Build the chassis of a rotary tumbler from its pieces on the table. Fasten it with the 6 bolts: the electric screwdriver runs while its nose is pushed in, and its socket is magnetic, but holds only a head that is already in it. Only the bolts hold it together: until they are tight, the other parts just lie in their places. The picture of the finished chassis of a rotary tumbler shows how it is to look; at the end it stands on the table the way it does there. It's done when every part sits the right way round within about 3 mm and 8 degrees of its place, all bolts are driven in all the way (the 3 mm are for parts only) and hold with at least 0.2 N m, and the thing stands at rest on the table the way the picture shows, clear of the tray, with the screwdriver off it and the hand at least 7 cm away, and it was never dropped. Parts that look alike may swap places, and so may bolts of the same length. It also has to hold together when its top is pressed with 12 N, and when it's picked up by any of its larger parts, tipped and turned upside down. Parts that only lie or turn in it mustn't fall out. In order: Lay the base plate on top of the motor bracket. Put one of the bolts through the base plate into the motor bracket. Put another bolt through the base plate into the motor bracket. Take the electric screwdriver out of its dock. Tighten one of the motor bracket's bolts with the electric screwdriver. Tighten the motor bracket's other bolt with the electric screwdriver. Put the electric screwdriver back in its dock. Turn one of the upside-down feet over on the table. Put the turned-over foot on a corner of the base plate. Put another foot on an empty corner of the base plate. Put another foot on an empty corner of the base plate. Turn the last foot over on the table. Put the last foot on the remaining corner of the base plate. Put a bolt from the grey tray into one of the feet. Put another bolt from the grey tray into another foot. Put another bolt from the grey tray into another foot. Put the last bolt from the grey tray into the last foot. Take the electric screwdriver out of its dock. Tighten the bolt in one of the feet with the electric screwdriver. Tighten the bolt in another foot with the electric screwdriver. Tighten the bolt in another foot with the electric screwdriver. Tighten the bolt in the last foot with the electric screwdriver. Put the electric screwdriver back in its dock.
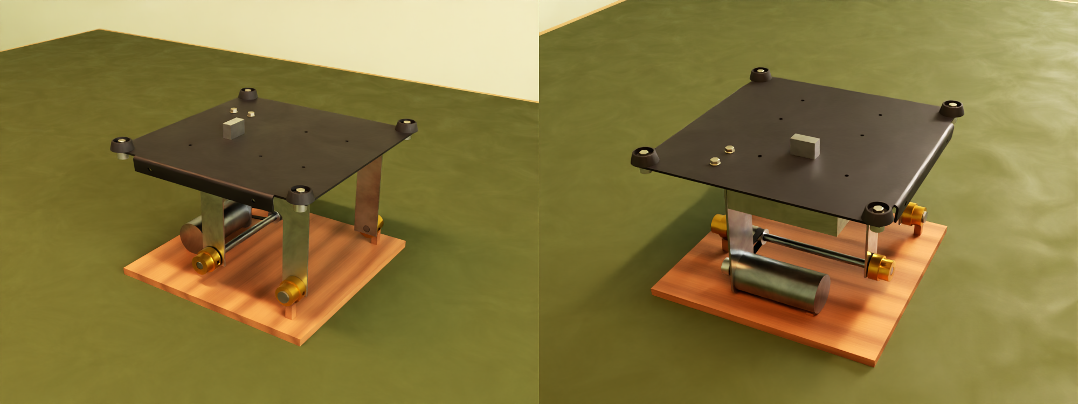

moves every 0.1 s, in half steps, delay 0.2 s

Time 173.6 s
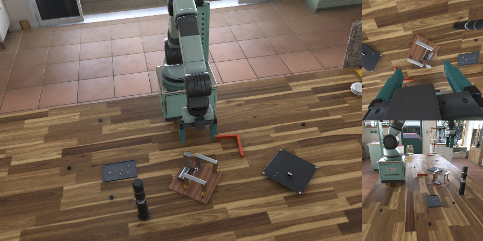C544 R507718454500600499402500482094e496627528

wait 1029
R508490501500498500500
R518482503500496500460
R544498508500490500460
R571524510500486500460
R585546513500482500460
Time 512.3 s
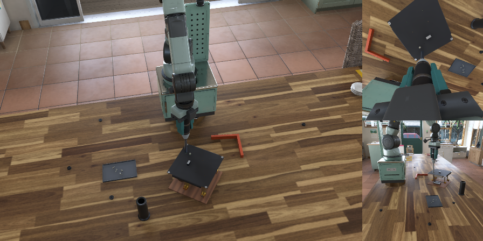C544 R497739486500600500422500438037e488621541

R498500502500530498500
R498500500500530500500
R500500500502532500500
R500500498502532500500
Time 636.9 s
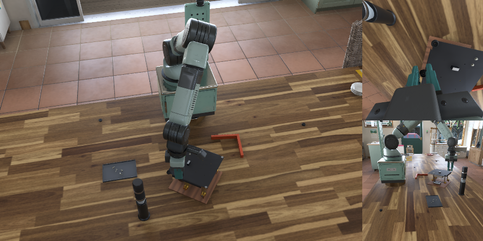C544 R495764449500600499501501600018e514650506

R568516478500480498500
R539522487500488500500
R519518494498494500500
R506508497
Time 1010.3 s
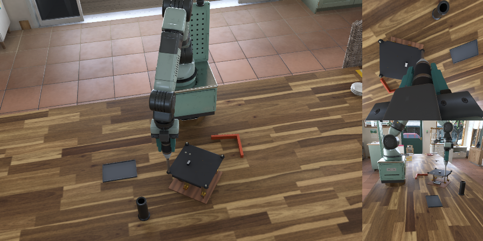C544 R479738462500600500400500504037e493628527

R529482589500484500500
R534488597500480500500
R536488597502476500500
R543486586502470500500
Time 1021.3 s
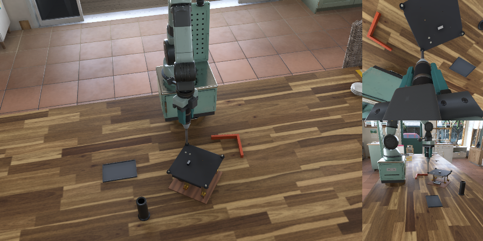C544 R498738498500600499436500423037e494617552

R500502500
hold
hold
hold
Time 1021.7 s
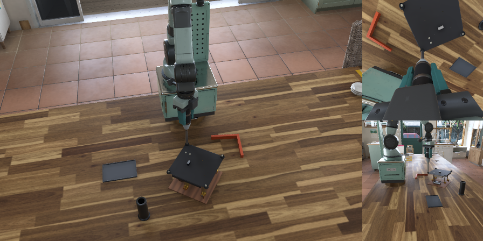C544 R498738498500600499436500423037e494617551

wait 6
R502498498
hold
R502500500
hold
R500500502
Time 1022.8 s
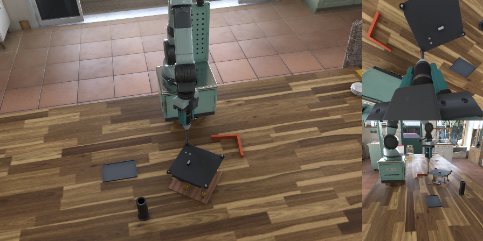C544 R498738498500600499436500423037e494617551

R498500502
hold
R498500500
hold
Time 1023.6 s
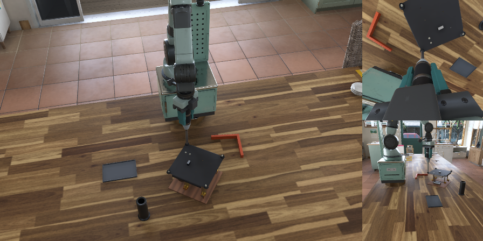C544 R498738498500600499436500423037e494617551

R502500500
hold
R500500502
hold
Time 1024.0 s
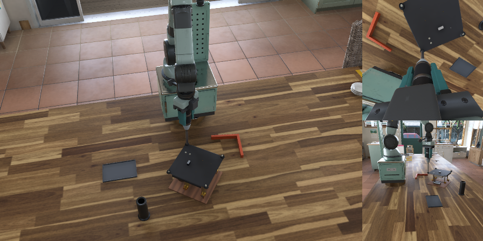C544 R498739498500600500436499423037e494617551

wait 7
R500502500
R500506500
R500508500
hold
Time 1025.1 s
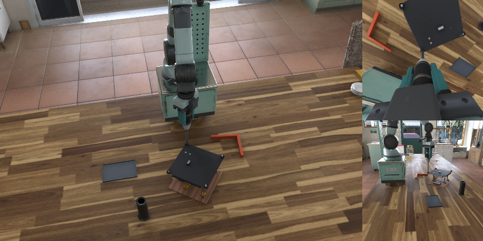C544 R498739498500600499436499423037e494617551

R500506500
hold
R500508500
hold
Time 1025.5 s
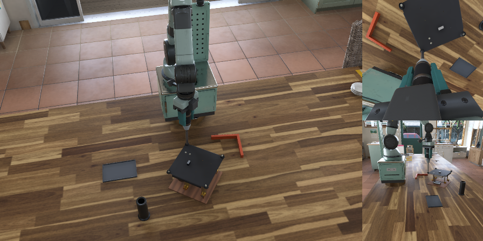C544 R498739498500600499436500423037e494617550

hold
R500508500
hold
hold
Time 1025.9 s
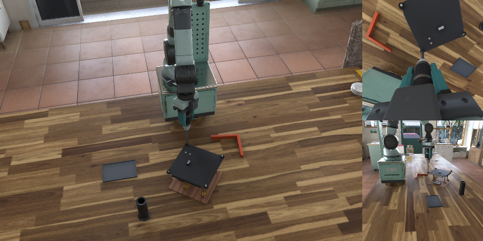C544 R498740498500600499436500423037e494618550

hold
hold
hold
hold
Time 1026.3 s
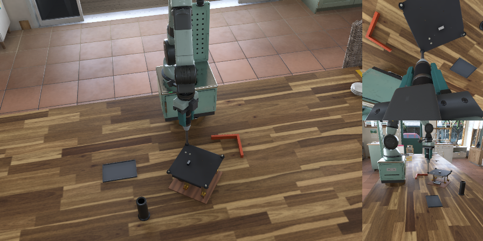C544 R498740498500600500436500423037e494618550

Re493502491
hold
R500506502500500500500
hold
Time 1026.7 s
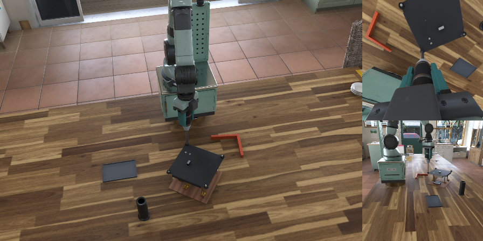C544 R498740498500600500436500423037e493618549

hold
R500508500
hold
R500508500
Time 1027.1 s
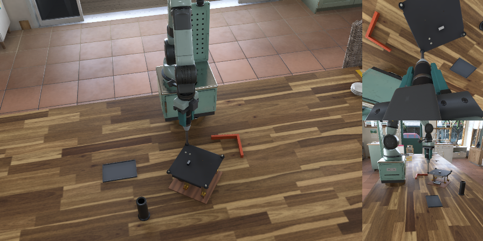C544 R498740498500600499436499423037e493618549

hold
R500508502
hold
R500510502
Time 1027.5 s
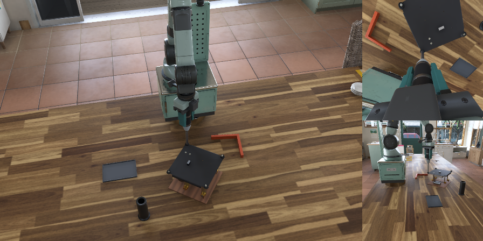C544 R498740498500600500436500423037e493618549

hold
R500508500
hold
hold
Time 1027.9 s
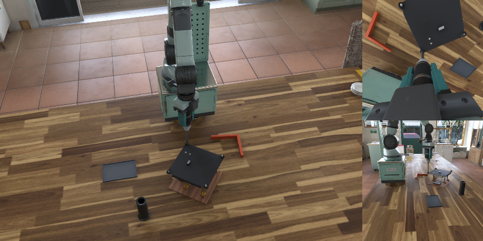C544 R498740498500600499436499423037e493618549

R500508502
hold
R500510502
hold
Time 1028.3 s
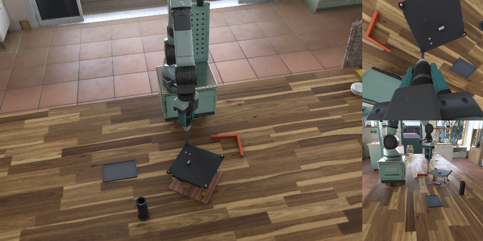C544 R498740498500600499436499423037e493618549

R500508500
hold
hold
R500508502
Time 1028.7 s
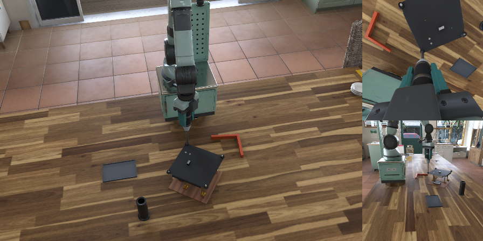C544 R498740498500600500436499423037e493618549

hold
R500510502
hold
R500508502
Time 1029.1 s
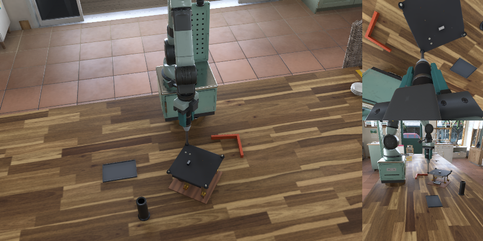C544 R498741498500600499436499423037e493618549

hold
hold
hold
hold
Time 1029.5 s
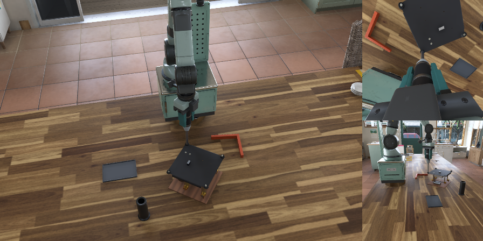C544 R498741498500600499436499423037e493618549

hold
hold
hold
hold
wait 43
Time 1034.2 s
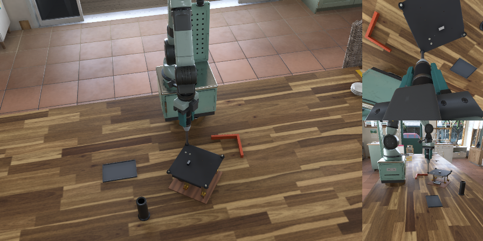C544 R498741498500600499436499423037e493618549

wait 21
R498506502
R500494500
R502478498
R517466491500494500500
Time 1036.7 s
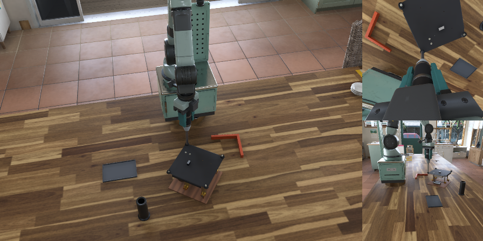C544 R498740498500600499436499423037e493618550

R536454481500486500500
R561466469500478500500
R580480458500472500500
R588488455500470500500
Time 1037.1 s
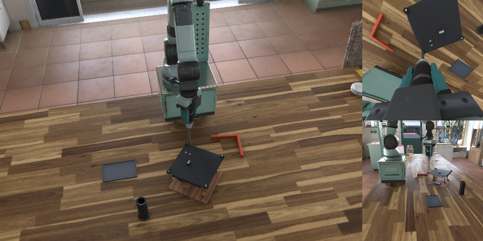C544 R503733495500600500442499419037e495617552

R588488455500470500500e520516455
R588488457500470498500
R577490462500472498500
R558498473500480500500
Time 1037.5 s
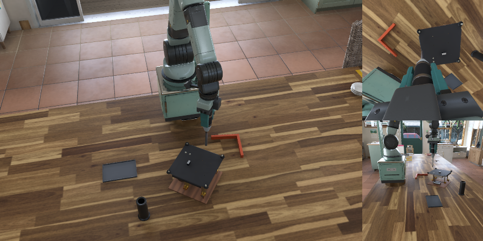C544 R523731485499600500462500408037e499620542

R536504483498488500500
R517502491
hold
hold
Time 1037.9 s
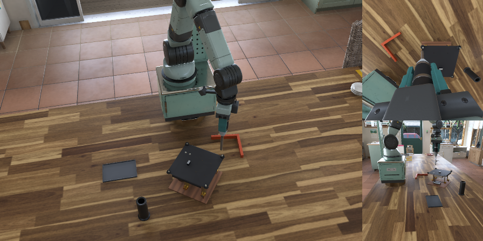C544 R534731480500600500475500403037e503623538

hold
hold
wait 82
R500500500500496500500
R500502498502488500500
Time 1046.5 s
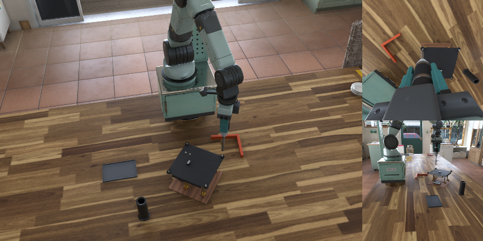C544 R534731480500600499474499403037e503623538

R500506498502478500500
R500508498500474500500
R500508500500474498500
R500506500500476498500
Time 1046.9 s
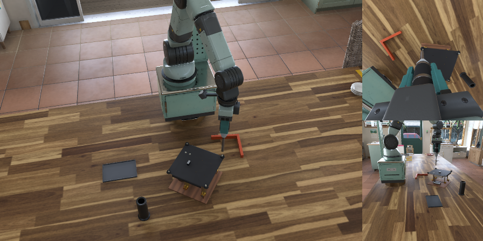C544 R534732480500600500488500401037e502623536

R500506498500480500500
R500508498500484500500
R500508500500488500500
R500510500500492500500
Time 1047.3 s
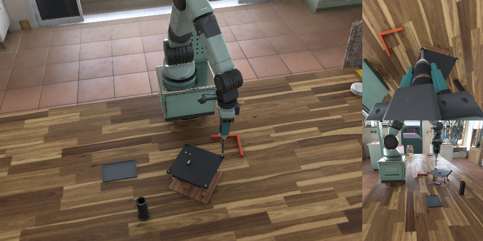C544 R534734479501600500504500400037e502624534

R500510500
R500508500
R500506500
R500504500
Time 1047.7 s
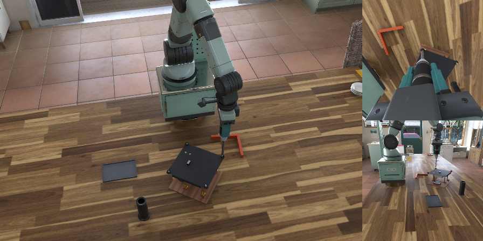C544 R534737479501600500507500400037e502625533

R498502500
R500502500
R500502500
R500502500
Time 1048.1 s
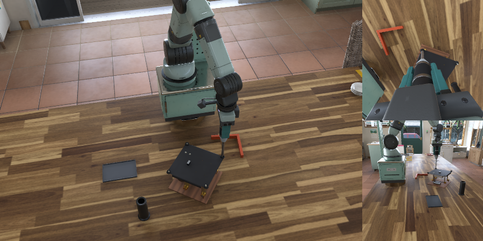C544 R534738479501600500507500400037e502625532

hold
hold
hold
hold
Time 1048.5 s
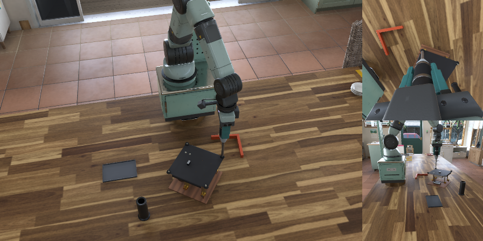C544 R534738479501600500507500400037e502625532

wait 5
R502500500
hold
hold
R502500502
hold
R500498502
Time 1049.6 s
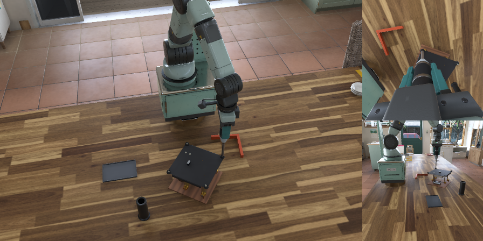C544 R534738479500600500507500400037e502625532

R498500502
hold
R498500500
R498500498
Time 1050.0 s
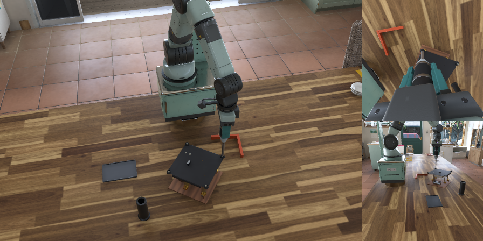C544 R534738480501600500507500400037e502625532

hold
R500498498
hold
R502500498
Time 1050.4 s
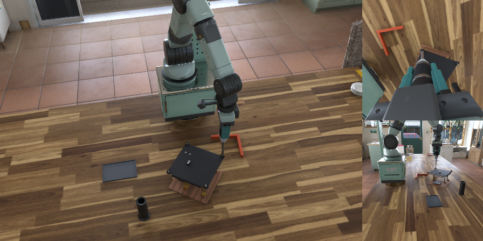C544 R534738480501600501507501400037e502625532

R502500500
hold
hold
hold
hold
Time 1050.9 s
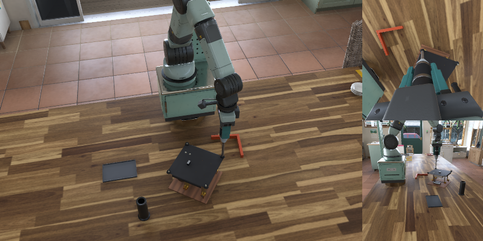C544 R534738479500600500507500400037e502625532

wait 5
R498500500
hold
R498498498
R502498498
R502500500
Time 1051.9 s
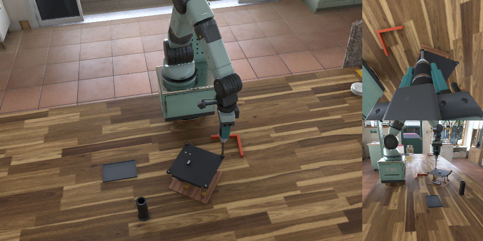C544 R534738479501600500507500400037e502625532

R504500502
R502498504
hold
R500500502
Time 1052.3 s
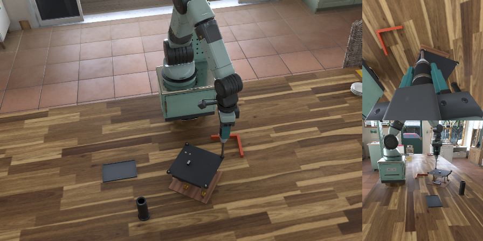C544 R534739479500600500507500400037e503625532

R498500502
hold
R498500500
R498500498
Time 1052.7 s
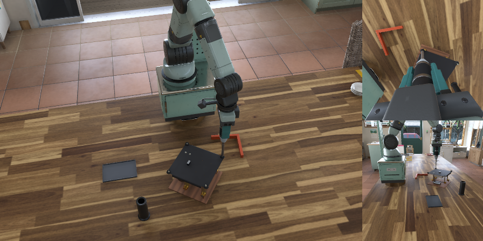C544 R534739480500600500507500400037e502625532

hold
hold
R502500500
hold
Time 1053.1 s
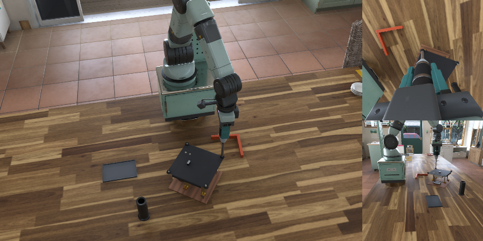C544 R533739479501600500507500400037e502625532

hold
hold
hold
Re489502493
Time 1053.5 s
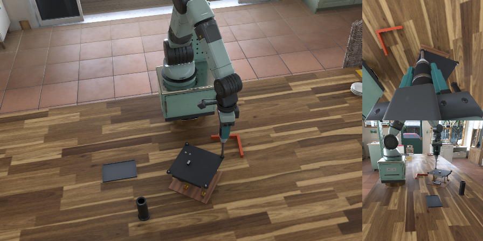C544 R534739479500600500507500400037e502625532

hold
hold
hold
R502502502
R502506502
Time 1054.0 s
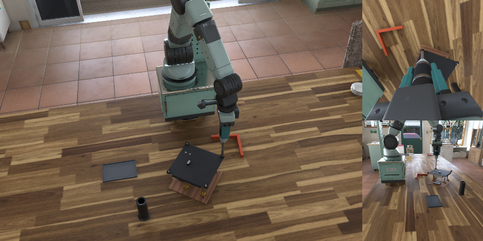C544 R534739479500600500507500400037e501626531

R500508502
R500508502
hold
R500508502
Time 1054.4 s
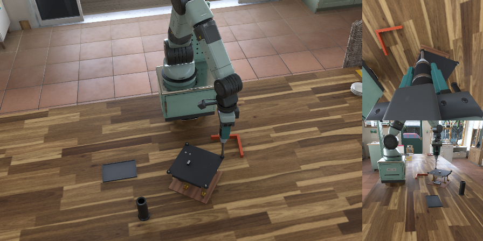C544 R534739480500600500507500400037e501626531

R500508502
R500508502
R502508502
R500510502
